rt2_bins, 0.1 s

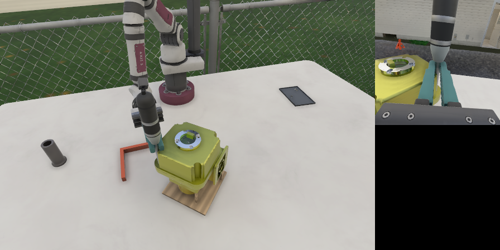R 514 -134 204, 100 9 -4, 9 -100 -1, 10. Camera 866 -125 561, -74 15 -65, 22 97 -4

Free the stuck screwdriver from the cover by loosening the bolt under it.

0 129 128 128 127 129 138 254
